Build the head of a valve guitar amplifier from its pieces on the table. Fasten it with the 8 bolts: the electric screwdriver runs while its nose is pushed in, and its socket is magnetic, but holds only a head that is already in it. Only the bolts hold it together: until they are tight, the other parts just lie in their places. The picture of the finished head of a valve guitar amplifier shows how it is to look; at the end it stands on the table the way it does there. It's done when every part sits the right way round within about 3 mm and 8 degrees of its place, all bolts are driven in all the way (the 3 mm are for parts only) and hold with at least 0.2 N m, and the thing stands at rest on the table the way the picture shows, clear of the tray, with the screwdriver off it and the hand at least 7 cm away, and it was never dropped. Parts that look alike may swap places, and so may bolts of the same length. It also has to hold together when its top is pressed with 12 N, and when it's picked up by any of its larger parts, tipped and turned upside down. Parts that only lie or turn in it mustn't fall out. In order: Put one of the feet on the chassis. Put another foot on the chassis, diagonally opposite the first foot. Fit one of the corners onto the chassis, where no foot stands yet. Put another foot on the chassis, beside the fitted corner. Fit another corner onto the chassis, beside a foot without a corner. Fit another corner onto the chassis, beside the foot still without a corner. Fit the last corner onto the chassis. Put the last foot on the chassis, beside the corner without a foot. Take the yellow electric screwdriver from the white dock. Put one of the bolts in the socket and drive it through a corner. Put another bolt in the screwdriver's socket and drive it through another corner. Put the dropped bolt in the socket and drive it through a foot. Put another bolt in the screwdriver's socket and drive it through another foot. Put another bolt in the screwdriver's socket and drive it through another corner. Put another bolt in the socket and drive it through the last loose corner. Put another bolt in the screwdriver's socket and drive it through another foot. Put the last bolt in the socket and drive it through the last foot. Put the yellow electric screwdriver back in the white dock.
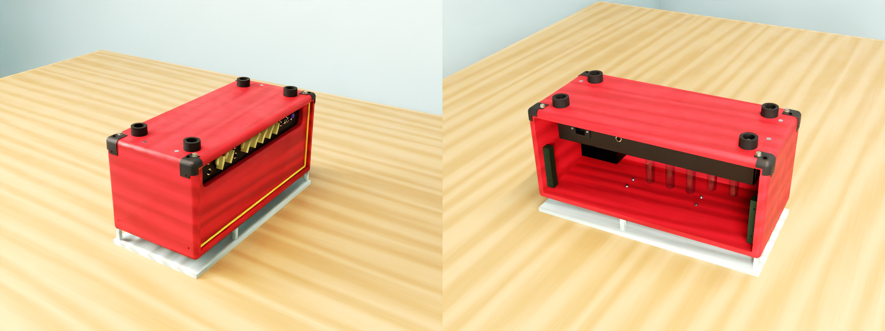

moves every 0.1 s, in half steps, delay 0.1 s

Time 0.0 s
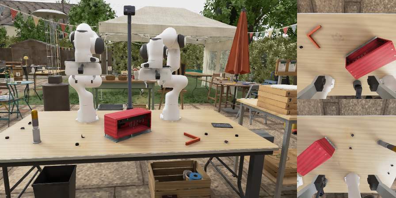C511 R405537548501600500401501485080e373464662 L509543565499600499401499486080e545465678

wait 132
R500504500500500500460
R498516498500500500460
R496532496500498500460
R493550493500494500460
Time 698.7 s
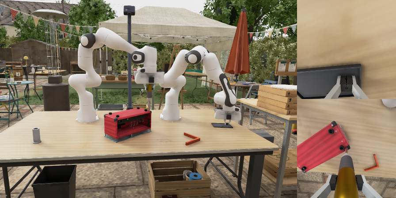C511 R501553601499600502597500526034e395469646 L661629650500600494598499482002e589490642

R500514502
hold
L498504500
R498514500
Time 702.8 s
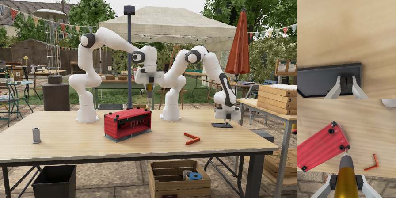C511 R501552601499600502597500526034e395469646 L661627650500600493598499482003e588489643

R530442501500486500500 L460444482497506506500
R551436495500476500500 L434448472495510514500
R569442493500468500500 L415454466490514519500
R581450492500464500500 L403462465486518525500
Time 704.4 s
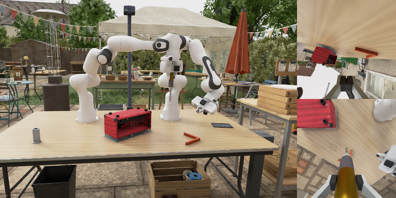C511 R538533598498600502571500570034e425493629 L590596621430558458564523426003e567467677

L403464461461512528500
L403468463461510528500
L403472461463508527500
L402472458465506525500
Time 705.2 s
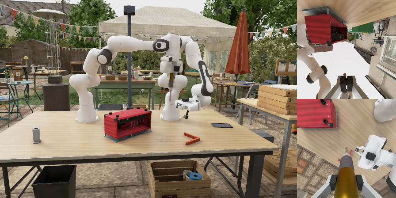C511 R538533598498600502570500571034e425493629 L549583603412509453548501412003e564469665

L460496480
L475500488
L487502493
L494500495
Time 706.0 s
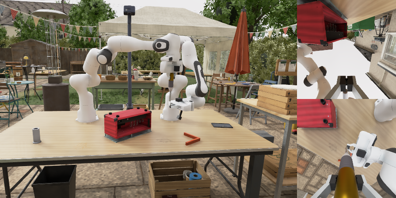C511 R538533598498600502570500571034e425493629 L538582598413506452548500412003e560468664

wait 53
R500502498
R502514498
R504522498
R504520498
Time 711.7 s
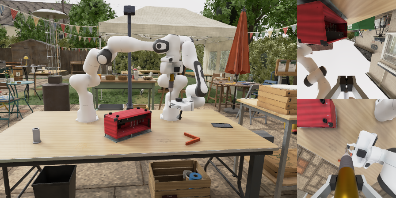C511 R538535598498600502570500571034e425494629 L538582598413506452548500412003e560468664

R502514500
R500510500 L500498500
R500510500
R498508500
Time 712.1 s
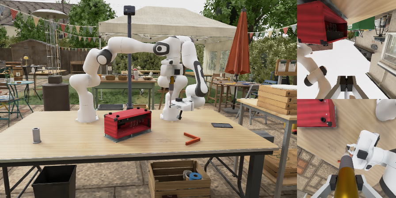C511 R539539597498600502570500571034e425494628 L538582598413506452548500412003e560468664

R500508500
R500510500
R500512500
hold
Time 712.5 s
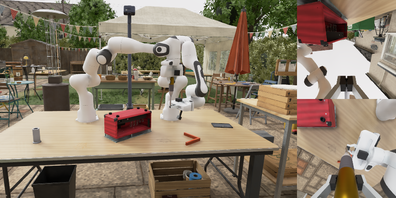C511 R538540597498600502570500571034e424494628 L538582599413507452548500412003e560468664

R500508500
hold
R500510500
hold
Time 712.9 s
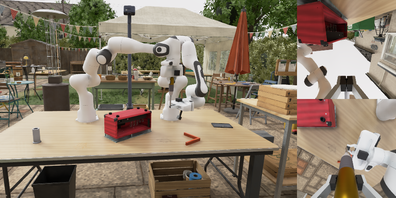C511 R538540597498600502570500571034e424494628 L538582598413507452548500412002e560468664

R502508500
hold
R500506502
L500498500
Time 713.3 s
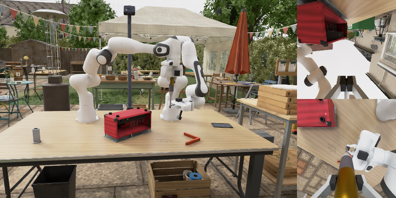C511 R539541598498600502570500571034e425494628 L538582598413507452548500412003e560468664

hold
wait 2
R500500500
R500498498
hold
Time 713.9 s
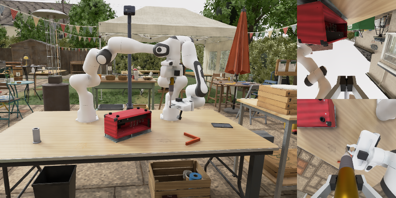C511 R539540598498600502570500571034e424494628 L538582598413507452548500412003e560468664

hold
R500500500
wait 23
L500500500500500500515
L500500500500500500512
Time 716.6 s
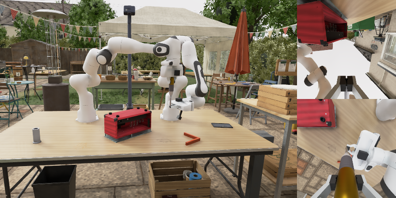C511 R539540597498600502570500571034e424494628 L538582598413507452548500412003e560468664

hold
hold
R502492500 L504500502
R502482500 L513500507
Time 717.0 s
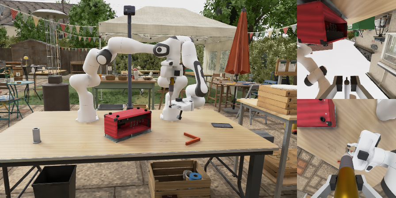C511 R539540597498600502570500571034e424494628 L538582598413507452548500412015e560468664

R496472504 L525498514500500500503
R477462510 L542500522
R458460514 L560506528506500499500
R434472520 L575514531515498493500
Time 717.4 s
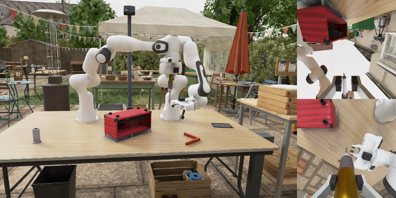C511 R536534599498600502570500571034e423492629 L545582602413507452548500412018e562468665

R411490528 L585522532525496490500
R398500534 L589526533538494485500
R394504536 L589530535548490480500
R396508532 L591528533552486477500
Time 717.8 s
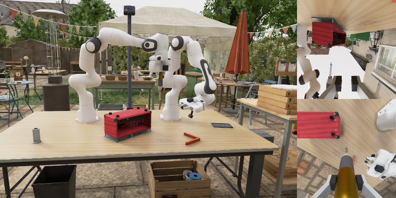C511 R517533605499600502570500571034e405476636 L563587610416525452552515416018e566468670

R399510530 L593530531554482477500
R400510533 L594534529553478475500
R405512531500502500500 L592536529553476473500
R413518526 L593536531551474473500
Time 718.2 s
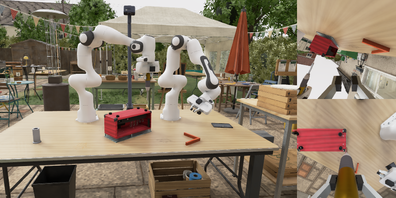C511 R495536612499600502570499571034e389466657 L583593617429555457567536435018e565466678

R426524517 L599536532547470472500
R452528514 L601536532545468470500
R475528510 L602536530545466470500
R491522505 L598534529541464468500
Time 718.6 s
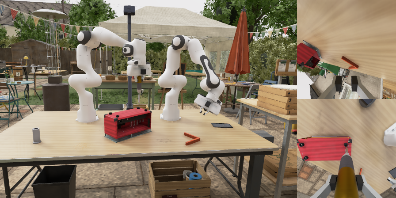C511 R482542616499600502571499570034e381466673 L604601624450580467586539466018e566466678

R498512500 L593534531537462467500
R500506500 L591534535535460465500
R500502500 L593536537533460465500e514516441
R500500500 L595536535527462466500
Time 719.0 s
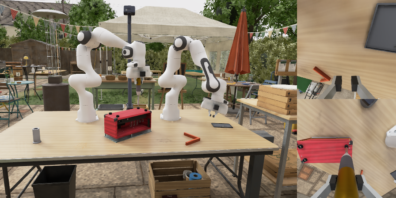C511 R481545616499600502571500571034e381466674 L624608631478596481597523501018e568468672

L593538533521466470500
L584538526514474475500
L568538521510484483500
L545536514505492490500
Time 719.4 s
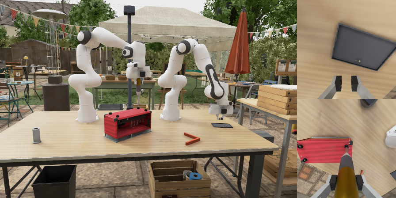C511 R481545616499600502571500571034e380466674 L643615638499600492597503525018e573474656

L523534510503496494500
L510524503
L504516502
hold
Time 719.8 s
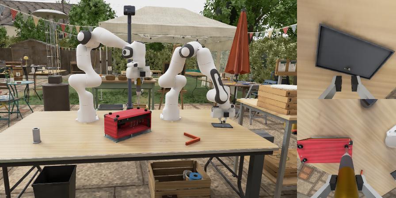C511 R481545616499600502571500571034e381466674 L647621639503600494596499528018e579481648

L500504502
hold
hold
hold
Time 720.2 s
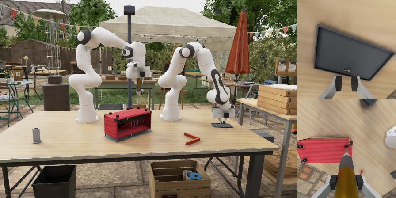C511 R481545616499600502571500571034e381466673 L647622640503600494596499528018e580481647

hold
hold
hold
hold
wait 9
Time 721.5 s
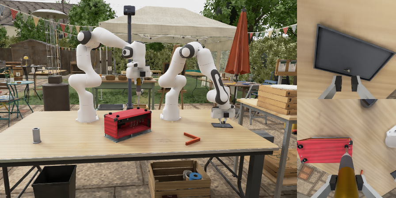C511 R481545616499600502571500571034e381466673 L647622640503600494596499528018e580481647

hold
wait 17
R502500500
R500504500
R498508500
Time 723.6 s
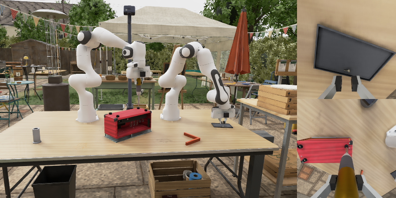C511 R481545616499600502571500571034e381466673 L647622640503600494596499528018e580481647

R498508500
R500508500
R500508500
R500506500
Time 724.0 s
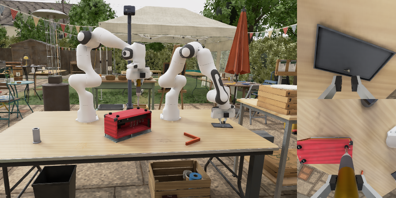C511 R481547616499600502571500571034e381466673 L647622640503600494596499528018e580481647

R502504500
R502504500
R502504498
hold
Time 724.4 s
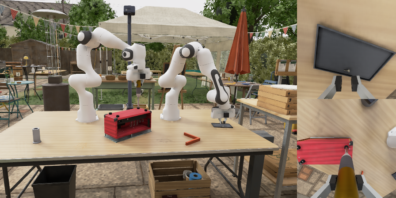C511 R481549616499600502571500571034e381465672 L647622640503600494596499528018e580481647

R500498500
hold
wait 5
R500500500
hold
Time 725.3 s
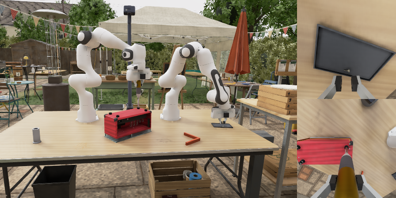C511 R482549616499600502571500571034e381465672 L647622640503600494596499528018e580481647

hold
hold
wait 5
R498498500
R498498502
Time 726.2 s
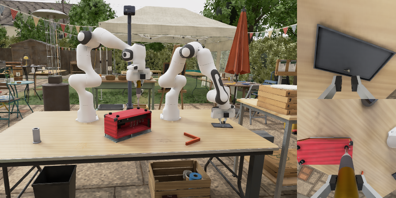C511 R481549616499600502571500571034e381465672 L647622640503600494596499528018e580481647

R498498502
R498502502
R500504500
R500502500
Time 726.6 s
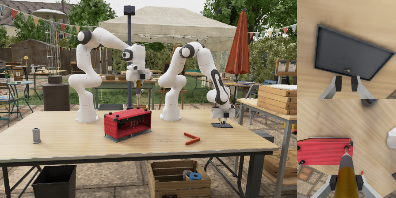C511 R481549616499600502571500571034e381465673 L647622640503600494596499528018e580481647

hold
hold
hold
hold
hold
hold
hold
R500500500
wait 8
R500500500
R500504500
R500508500
R500510500
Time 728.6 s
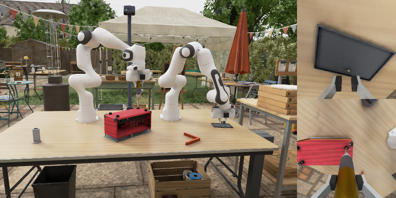C511 R481550616499600502571500571034e381465672 L647622640503600494596499528018e580481647

R500508500
R500508500
R500510500
hold
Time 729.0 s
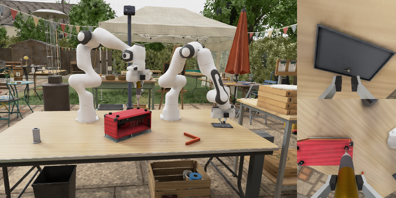C511 R481551616499600502571500571034e382465672 L647622640503600494596499528018e580481647

R498510500
hold
hold
R500510502
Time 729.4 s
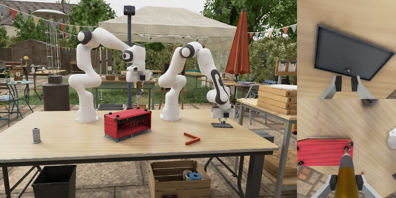C511 R481551616499600502571499571034e382465672 L647622640503600494596499528018e580481647

hold
hold
R498510500
hold
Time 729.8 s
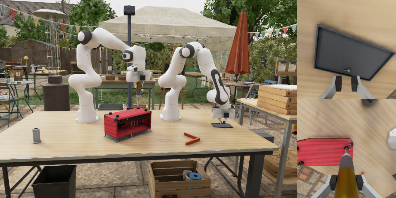C511 R481551616498600502571500571034e382465671 L647622640503600494596499528018e580481647

hold
Re492496479
hold
R498512500
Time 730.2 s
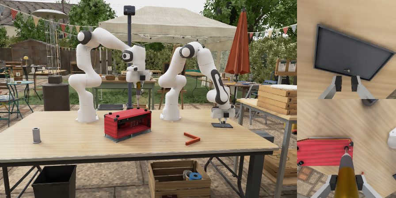C511 R481551616499600502571500571034e381465670 L648622640503600494596499528018e580481647

hold
hold
R498512500
hold
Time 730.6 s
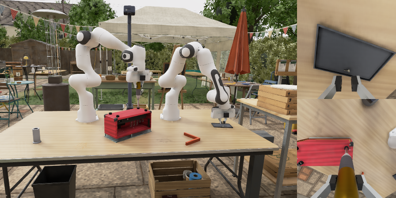C511 R481552616499600502571500571034e380465669 L647622640503600494596499528018e580481647

hold
hold
hold
hold
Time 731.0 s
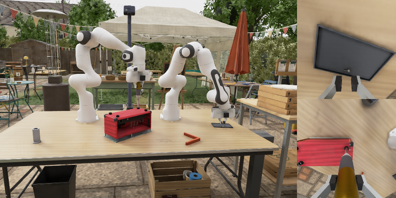C511 R481552616499600502571500571034e380465669 L647622640503600494596499528018e580481647

R500512500
hold
R498512500
hold
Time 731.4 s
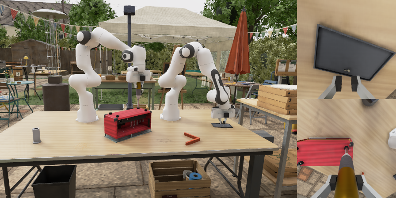C511 R481552616498600502571500571034e381465669 L647622640503600494596499528018e580481647

hold
hold
hold
hold
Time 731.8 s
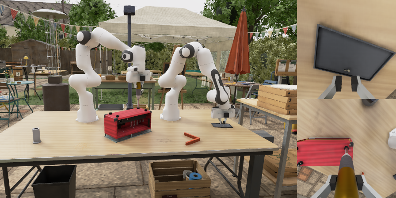C511 R481552616499600502571500571034e381465669 L647622640503600494596499528018e580481647

hold
hold
hold
hold
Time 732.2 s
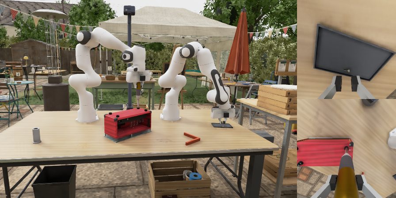C511 R481552616499600502571500571034e381465669 L647622640503600494596499528018e580481647

R498512500
hold
hold
hold
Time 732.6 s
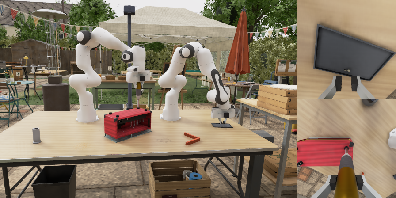C511 R481552616499600502571499571034e381465669 L647622640503600494596499528018e580481647

hold
hold
L500502500
L500510500502498500500
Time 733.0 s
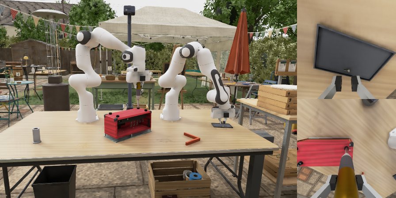C511 R481552616499600502571499571034e381465669 L647622640503600494596499528018e580481647

L500518500502496500500
L500522498
L502520498
L500516498
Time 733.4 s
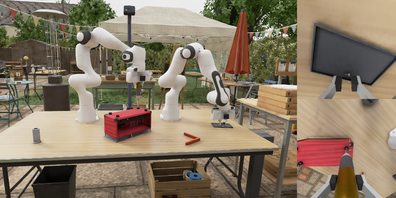C511 R481552616499600502571499571034e381465669 L648625640503600495596499529018e581484645

L500510502
L500506500
L500504500
L500502500
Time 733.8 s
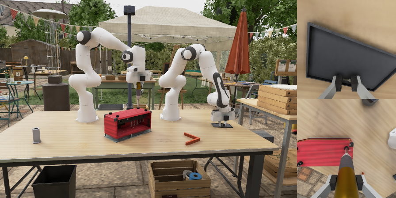C511 R481552616499600502571499571034e381465669 L648628639503600495596499529018e583485644

R500512500
hold
hold
hold
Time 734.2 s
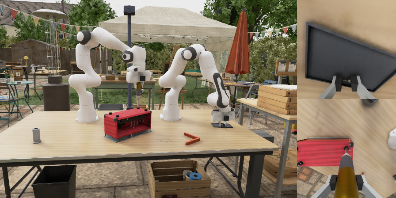C511 R481552616498600502571500571034e381465668 L648628639503600495596499529018e583486643

hold
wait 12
L500500500500500500497
L500500500500500500496
L500500500500500500509
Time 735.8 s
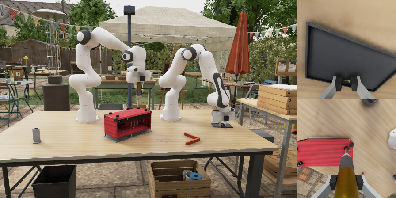C511 R481552616498600502571500571034e381465668 L648628639503600495596499529018e583486643

L500500500500500500497
hold
L500500502
L501500506
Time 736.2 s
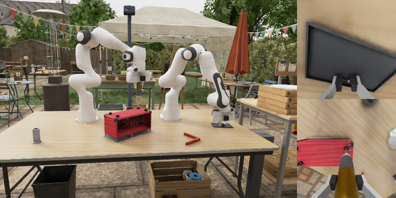C511 R481552616498600502571500571034e381465668 L648628639503600495596499529014e583486643

L501500510
L501500512
L501500510500500500496
L501500508500500500515
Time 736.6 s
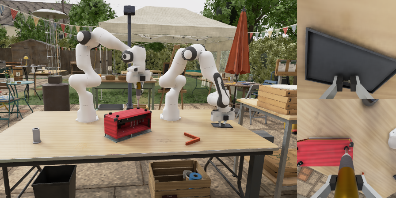C511 R481552616498600502571500571034e381465668 L648628641503600495596499529014e584485644

L502500504500500500504
hold
L500500500500500500497
hold
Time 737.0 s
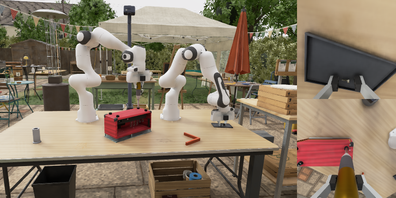C511 R481552616498600502571500571034e381465668 L648628642503600495596499529028e584485645

hold
L500498500
L500490500500502500497
L500484498500506500500
